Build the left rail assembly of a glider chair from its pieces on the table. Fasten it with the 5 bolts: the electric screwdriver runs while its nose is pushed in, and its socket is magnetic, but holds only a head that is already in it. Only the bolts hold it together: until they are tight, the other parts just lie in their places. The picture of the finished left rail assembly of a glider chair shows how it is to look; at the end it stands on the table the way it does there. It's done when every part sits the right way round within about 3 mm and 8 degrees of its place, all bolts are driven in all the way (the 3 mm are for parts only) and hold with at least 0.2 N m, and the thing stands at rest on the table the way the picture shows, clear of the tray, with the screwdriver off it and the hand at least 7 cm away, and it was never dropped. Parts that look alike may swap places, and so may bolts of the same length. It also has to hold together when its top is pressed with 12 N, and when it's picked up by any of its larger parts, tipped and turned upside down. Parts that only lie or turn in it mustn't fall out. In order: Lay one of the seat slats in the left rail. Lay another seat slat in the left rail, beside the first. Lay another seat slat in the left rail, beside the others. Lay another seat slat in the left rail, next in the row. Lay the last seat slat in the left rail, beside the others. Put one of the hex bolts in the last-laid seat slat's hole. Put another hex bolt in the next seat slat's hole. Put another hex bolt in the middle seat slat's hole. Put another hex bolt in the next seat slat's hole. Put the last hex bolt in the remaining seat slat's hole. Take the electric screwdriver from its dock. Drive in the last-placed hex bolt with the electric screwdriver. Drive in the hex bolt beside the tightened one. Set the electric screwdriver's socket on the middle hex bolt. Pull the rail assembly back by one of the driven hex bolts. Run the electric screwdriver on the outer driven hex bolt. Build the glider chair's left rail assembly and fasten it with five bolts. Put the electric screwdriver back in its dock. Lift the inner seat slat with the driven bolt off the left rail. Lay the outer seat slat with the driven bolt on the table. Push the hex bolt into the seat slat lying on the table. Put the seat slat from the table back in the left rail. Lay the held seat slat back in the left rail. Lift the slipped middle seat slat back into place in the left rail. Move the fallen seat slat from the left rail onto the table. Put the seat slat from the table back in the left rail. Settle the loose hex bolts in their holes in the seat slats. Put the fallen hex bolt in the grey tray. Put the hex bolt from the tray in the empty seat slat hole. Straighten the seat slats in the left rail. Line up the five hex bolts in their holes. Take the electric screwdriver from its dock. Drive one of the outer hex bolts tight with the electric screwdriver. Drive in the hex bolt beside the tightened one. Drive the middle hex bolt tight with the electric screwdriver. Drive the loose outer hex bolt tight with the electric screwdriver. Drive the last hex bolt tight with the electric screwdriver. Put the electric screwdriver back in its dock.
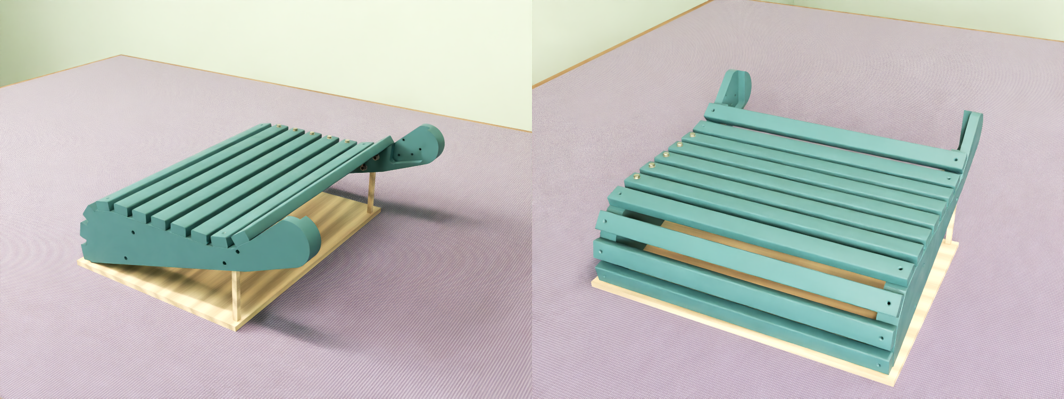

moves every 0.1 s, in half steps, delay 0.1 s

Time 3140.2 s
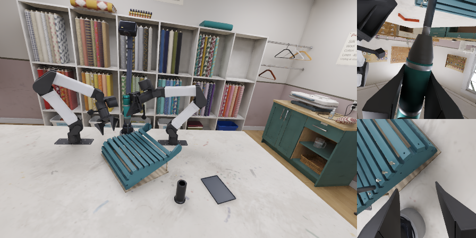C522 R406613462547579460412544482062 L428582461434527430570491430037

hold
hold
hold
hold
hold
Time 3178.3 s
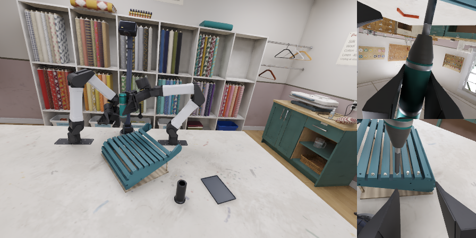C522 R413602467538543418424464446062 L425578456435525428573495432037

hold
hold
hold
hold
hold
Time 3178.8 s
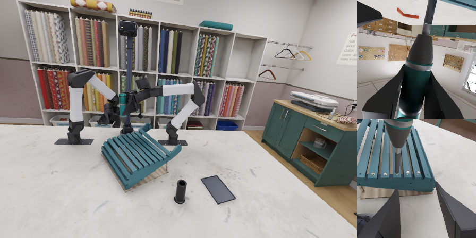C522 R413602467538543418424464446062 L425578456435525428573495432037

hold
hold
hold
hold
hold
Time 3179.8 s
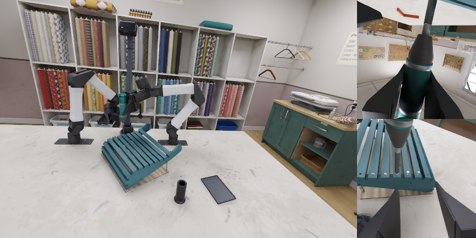C522 R413602467538543418424464445062 L425578456435525428573495432037

hold
hold
hold
hold
hold
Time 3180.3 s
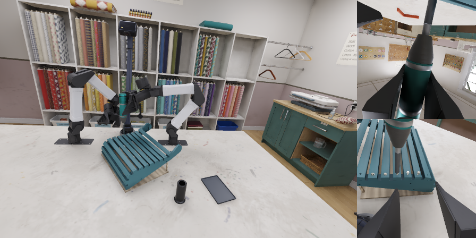C522 R413602467538543418424464445062 L425578456435525428573495432037

hold
hold
hold
hold
hold
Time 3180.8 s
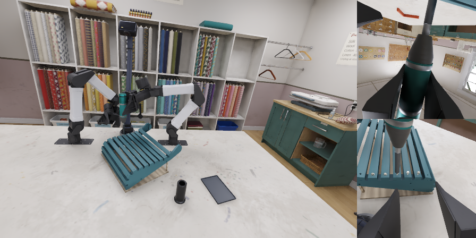C522 R413602467538543418424464445062 L425578456435525428573495432037

hold
hold
hold
hold
hold
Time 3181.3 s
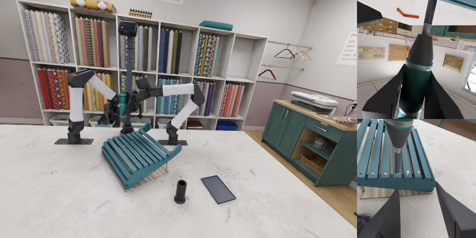C522 R413602467538543418424464445062 L425578456435525428573495432037

hold
R503496503496498501500
R497502495506504495500
R487510486517512491500
R480516477528518483500
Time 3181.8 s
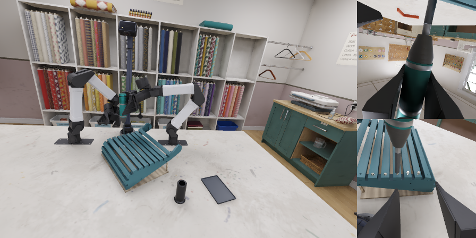C522 R413602467538543418424464446062 L425578456435525428573495432037

R472522473540522476500
R465528469550526473500
R467532471555528470500
R469536476557526469500
R475538480557526469500
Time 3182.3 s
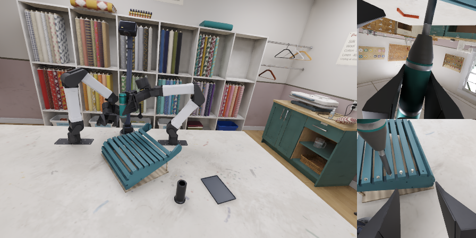C522 R409603463536553423416482448062 L425578456435525428573495432037

R479540486557526469500
R483538489558524467500
R487538496558524467500
R492538500560522468500
R494536505560522468500
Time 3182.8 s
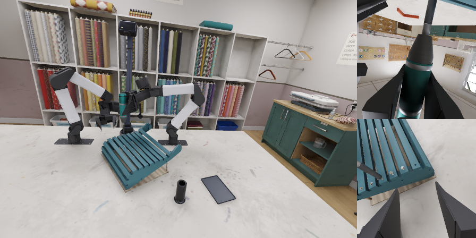C522 R406607460537566435410509458062 L425578456435525428573495432037

R500536508560522468500
R502536513560520468500
R506534516557518471500
R508530517551514475500
R508526517542512479500
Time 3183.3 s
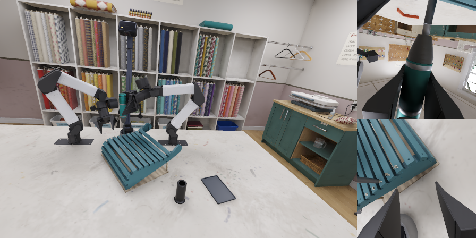C522 R405611460544575451410535473062 L425578456435525428573495432037

R506520514531508486500
hold
hold
hold
hold
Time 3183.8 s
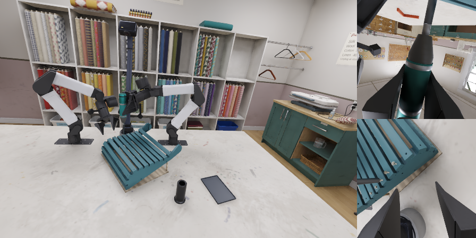C522 R407612462547578459412544481062 L425578456435525428573495432037

hold
hold
hold
hold
hold
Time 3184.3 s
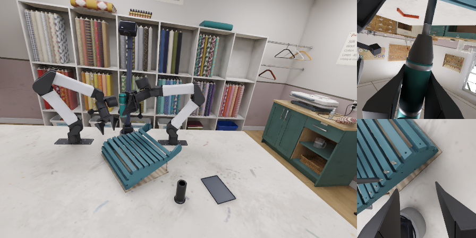C522 R407613462547578460412544482062 L424578456435525428573495432037

hold
hold
hold
hold
hold
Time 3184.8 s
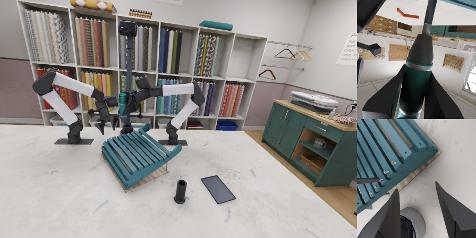C522 R407613462547578460412544482062 L424578456435525428573495432037

hold
hold
hold
hold
hold
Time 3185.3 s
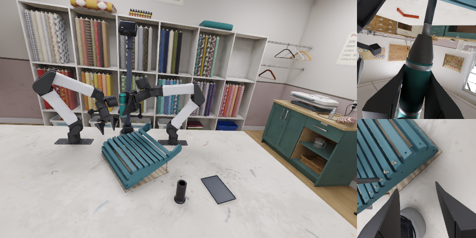C522 R407613462547578460412544482062 L424578456435525428573495432037

hold
hold
hold
hold
hold
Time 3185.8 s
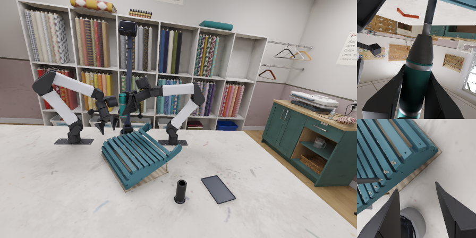C522 R407613462547578460412544482062 L424578456435525428573495432037

hold
hold
hold
hold
hold
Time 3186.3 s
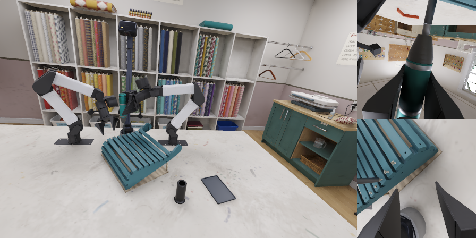C522 R407613462547578460412544482062 L424578456435525428573495432037

hold
hold
hold
hold
hold
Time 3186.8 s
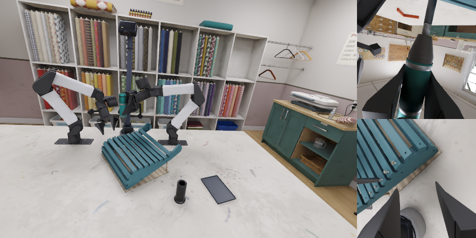C522 R407613462547578460412544482062 L424578456435525428573495432037

hold
hold
hold
hold
hold
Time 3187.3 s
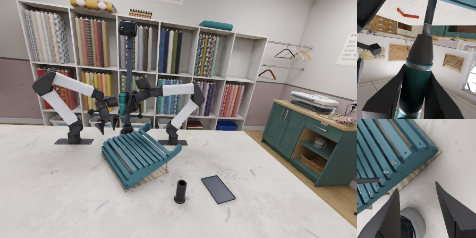C522 R407613462547578460412544482062 L424578456435525428573495432037

hold
hold
hold
hold
hold
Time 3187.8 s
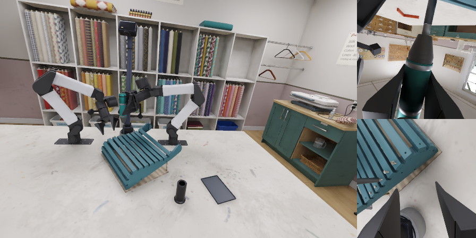C522 R407613462547578460412544482062 L424578456435525428573495432037

hold
hold
hold
hold
hold
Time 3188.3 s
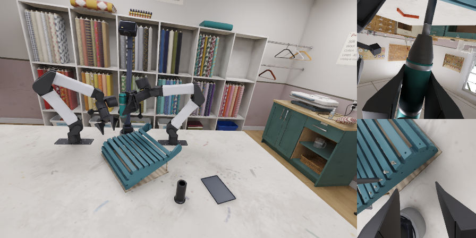C522 R407613462547578460412544482062 L424578456435525428573495432037

hold
hold
hold
hold
hold
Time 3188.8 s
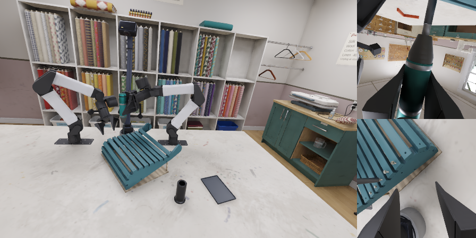C522 R407613462547578460412544482062 L424578456435525428573495432037

hold
hold
hold
hold
hold
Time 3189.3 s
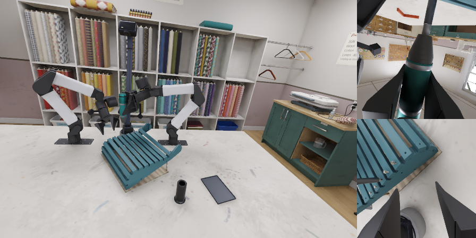C522 R407613462547578460412544482062 L424578456435525428573495432037

hold
hold
hold
hold
hold
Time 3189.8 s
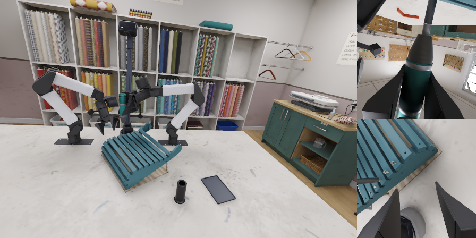C522 R407613462547578460412544482062 L424578456435525428573495432037

hold
hold
hold
hold
hold
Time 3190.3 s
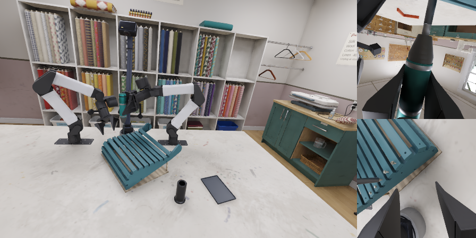C522 R407613462547578460412544482062 L424578456435525428573495432037

hold
hold
hold
hold
hold
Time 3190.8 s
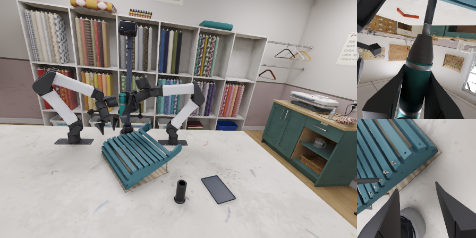C522 R407613462547578460412544482062 L424578456435525428573495432037

hold
hold
hold
hold
hold
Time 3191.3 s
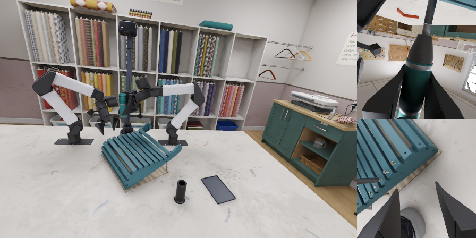C522 R407613462547578460412544482062 L424578456435525428573495432037

hold
hold
hold
L491474495499498510500
L497492497499500502500
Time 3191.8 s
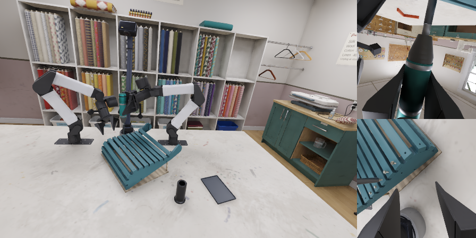C522 R407613462547578460412544482062 L424578456435525428573495432037

L506530502503502484500
L519574508504504464500
L524590509506506458500
L525590507505506456500
L527586506
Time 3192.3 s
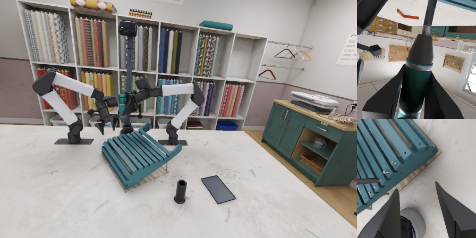C522 R407613462547578460412544482062 L424580456435526429573494432037

hold
hold
hold
hold
L530580505505502462500
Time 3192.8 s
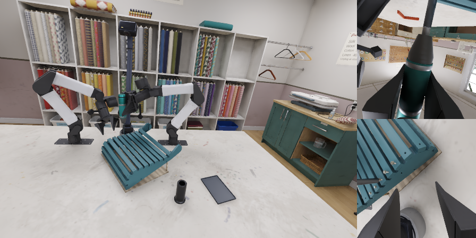C522 R407613462547578460412544482062 L424580456435527429572493431037

hold
hold
hold
hold
hold
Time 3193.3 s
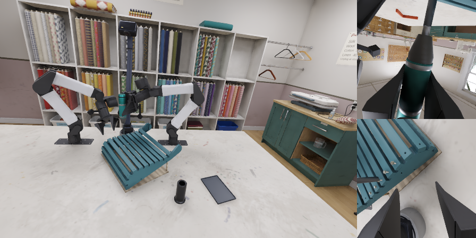C522 R407613462547578460412544482062 L424580456435526428573494432037

hold
hold
hold
hold
hold
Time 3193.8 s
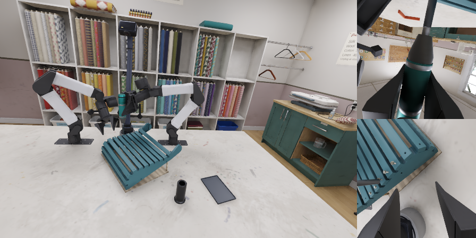C522 R407613462547578460412544482062 L423580457434527430572495431037

hold
hold
hold
L524562503
hold
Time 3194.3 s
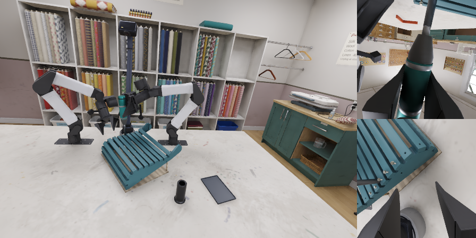C522 R407613462547578460412544482062 L425582456436530429572491431037

hold
hold
hold
hold
hold
